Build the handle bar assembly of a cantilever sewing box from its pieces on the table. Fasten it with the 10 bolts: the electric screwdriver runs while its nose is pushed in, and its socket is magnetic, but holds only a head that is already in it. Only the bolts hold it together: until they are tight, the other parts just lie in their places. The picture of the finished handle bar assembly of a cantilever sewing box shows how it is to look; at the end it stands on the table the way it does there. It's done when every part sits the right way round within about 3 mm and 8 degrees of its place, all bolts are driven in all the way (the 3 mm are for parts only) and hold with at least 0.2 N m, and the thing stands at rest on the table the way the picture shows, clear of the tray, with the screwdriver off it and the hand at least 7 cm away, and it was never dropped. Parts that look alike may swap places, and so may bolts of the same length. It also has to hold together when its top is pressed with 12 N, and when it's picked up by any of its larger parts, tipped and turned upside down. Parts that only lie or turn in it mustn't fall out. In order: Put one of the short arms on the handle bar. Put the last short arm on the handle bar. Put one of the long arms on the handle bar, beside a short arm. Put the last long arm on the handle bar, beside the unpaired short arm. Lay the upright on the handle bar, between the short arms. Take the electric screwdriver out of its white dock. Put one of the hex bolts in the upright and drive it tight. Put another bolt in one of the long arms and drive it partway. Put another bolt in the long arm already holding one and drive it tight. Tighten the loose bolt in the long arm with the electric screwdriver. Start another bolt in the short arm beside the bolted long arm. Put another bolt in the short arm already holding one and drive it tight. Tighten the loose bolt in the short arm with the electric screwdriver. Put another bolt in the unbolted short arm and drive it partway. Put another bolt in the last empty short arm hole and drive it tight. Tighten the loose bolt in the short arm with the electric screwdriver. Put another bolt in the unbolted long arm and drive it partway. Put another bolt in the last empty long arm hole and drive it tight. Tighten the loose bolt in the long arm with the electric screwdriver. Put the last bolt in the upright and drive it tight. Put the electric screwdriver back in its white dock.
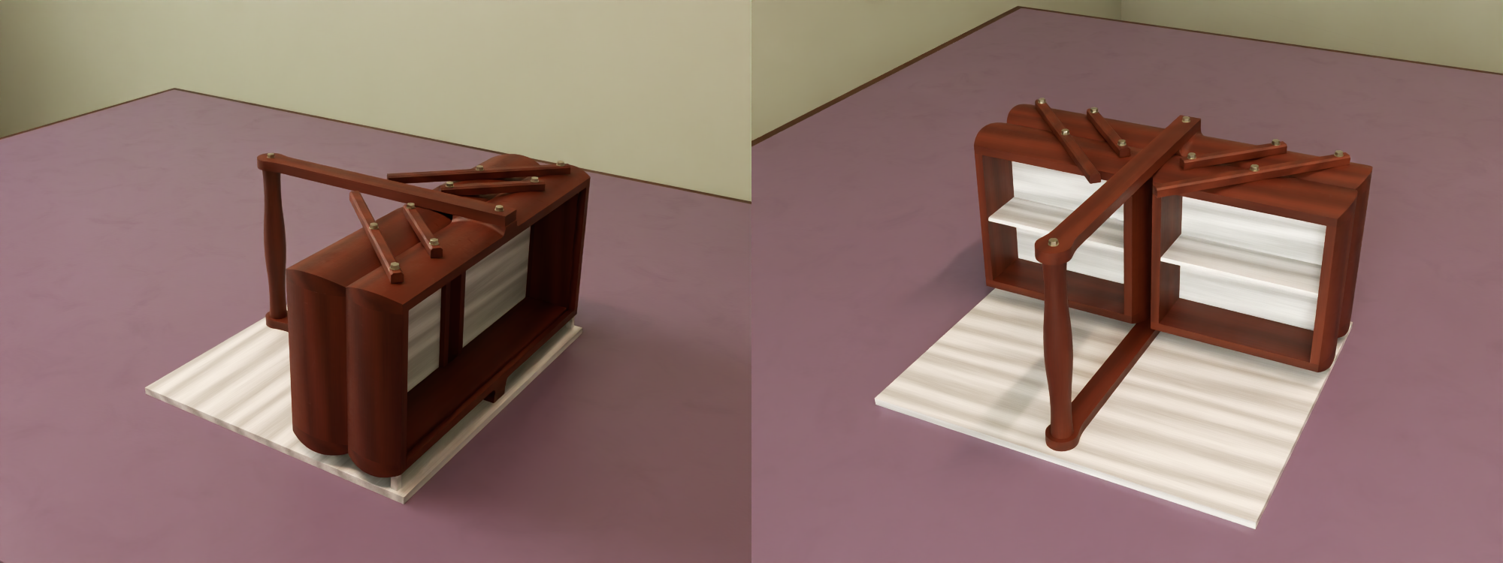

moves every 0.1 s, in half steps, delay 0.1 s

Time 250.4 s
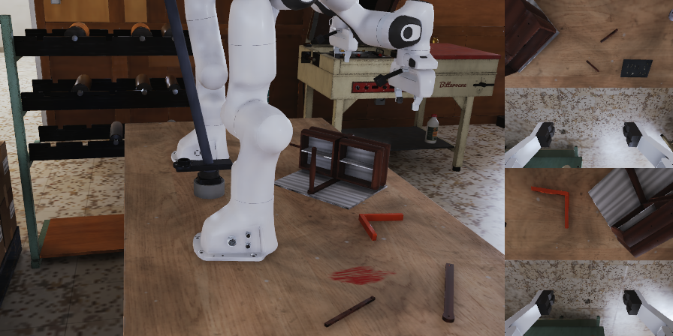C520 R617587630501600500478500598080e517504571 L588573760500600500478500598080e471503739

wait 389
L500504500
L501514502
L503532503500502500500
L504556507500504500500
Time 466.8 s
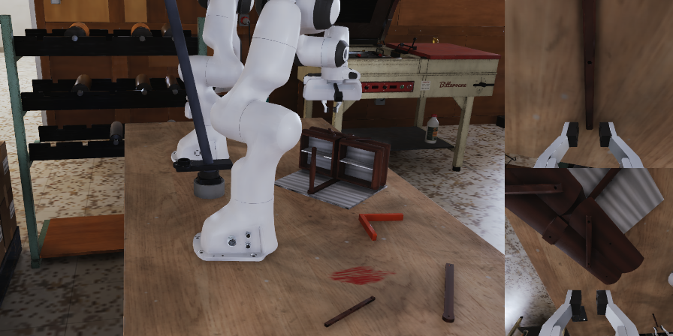C520 R573611703501600501400501493017e529516599 L451666844500600499415500447023e475521789

hold
hold
L500502502
hold
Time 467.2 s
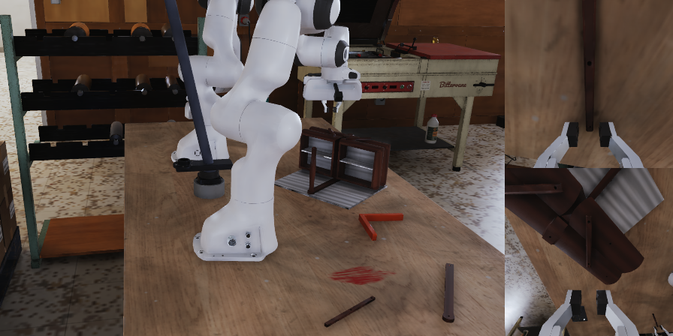C520 R573611703501600501400501493017e529516599 L451666844500600499415500448023e475521789

L500504500
hold
hold
L500502500
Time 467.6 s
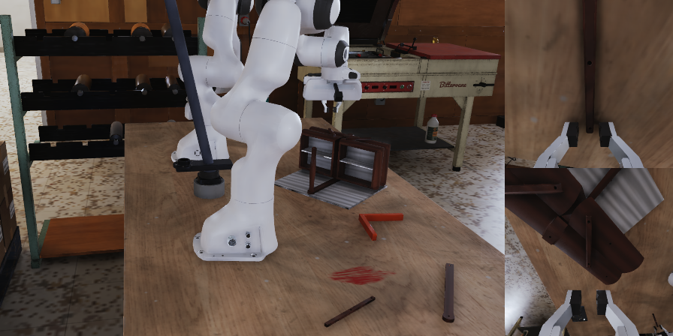C520 R573611703501600501400501493017e529516599 L451667844500600499415500447023e475522790

hold
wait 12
L500500500500500500477
hold
hold
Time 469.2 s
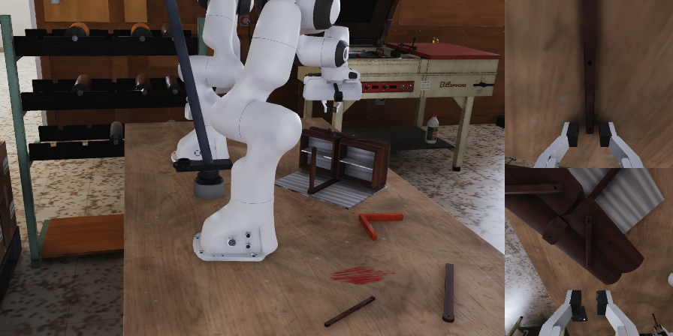C520 R573611703501600501400501493017e529516599 L451667844500600499415500447023e475522790

hold
hold
hold
hold
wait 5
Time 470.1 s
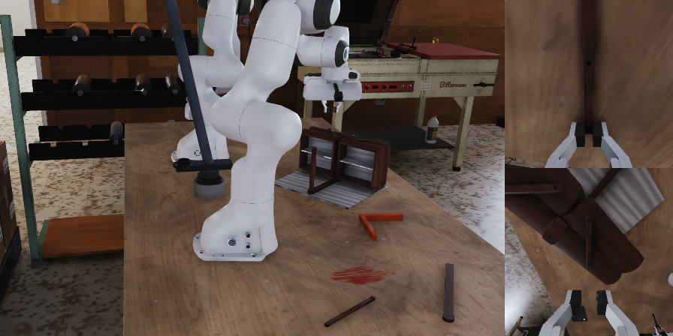C520 R573611703501600501400501493017e529516599 L451667844500600499415500447008e475522790

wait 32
R499500496500502500500 L500496500
R499504487500504500500 L500484500
R499506471500510500500 L502466500
R497510448500518500500 L506440501
R496512425500526500500 L517422498500502500500
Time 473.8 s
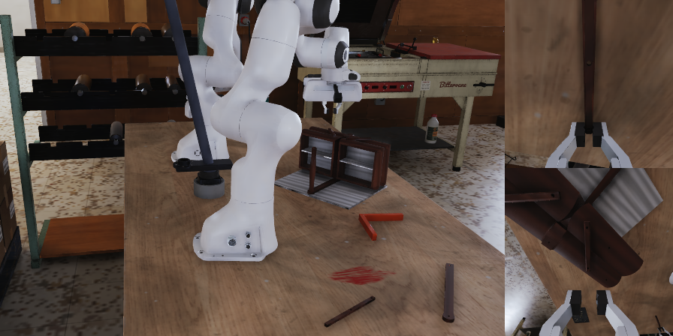C520 R573612700501600501400501497017e529515598 L452664844500600500415500447008e475520787

R495516406500532500500 L537412491500504500500
R495518396500534500500 L556414483500508500500
R494518393500534502500 L563416481500512500500
R492518395498534501500 L563418479498514500500
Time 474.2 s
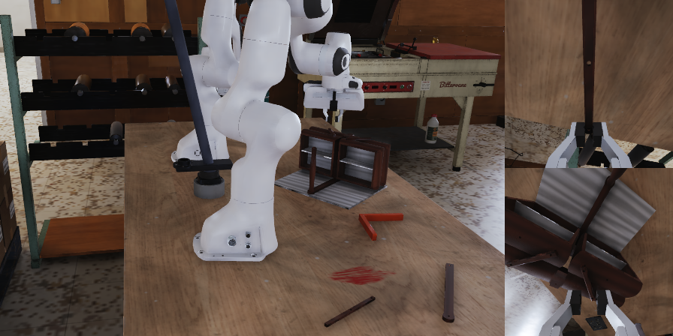C520 R572615682501600502402501519017e522508588 L459646843500600500413500450008e473509769

R492518395498534500500 L563416481498518500500
R492518393500534500500 L564414483500522498500
R497518390500536502500 L563414487500524498500
R499516390498536501540 L566416486498526500500
